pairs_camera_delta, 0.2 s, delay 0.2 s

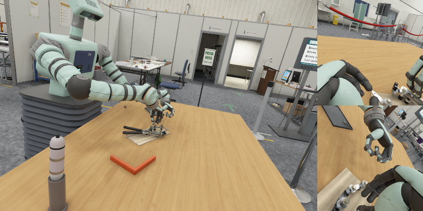R -18 88 964, -13 93 34, 69 -16 70, 13, tips 12 26 104, 20 52 105, 5 53 105. L 35 65 1059, -46 66 -60, -88 -25 39, 4, tips 14 -27 91, 15 -52 92, 5 -36 62. Base. Camera 449, 14 -94 -30

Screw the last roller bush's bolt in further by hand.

R: position x=-6 y=-2 z=+4 rotation rx=+1.6 ry=-16.8 rz=-4.9 grip=-1 thumb thumb_x=+0 thumb_y=+0 thumb_z=+0 index index_x=+0 index_y=+0 index_z=+0 middle middle_x=+0 middle_y=-1 middle_z=+0 | L: position x=+0 y=+0 z=+0 grip=+1 thumb thumb_x=+0 thumb_y=+0 thumb_z=+0 index index_x=+0 index_y=+0 index_z=+0 middle middle_x=+0 middle_y=+0 middle_z=+0 | base forward=+0 left=+0 turn_left=+0.0
